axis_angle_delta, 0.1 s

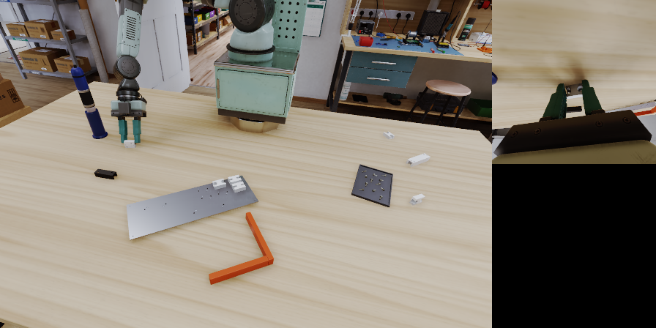R 282 -360 780, 50 16 -85, -30 95 0, 31. Camera 897 161 1247, -77 -16 -61, -23 97 3

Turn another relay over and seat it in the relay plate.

position: 0.1 0.1 2.2; rotation: -0.46 0.89 -0.01 0.5; gripper: 1.8
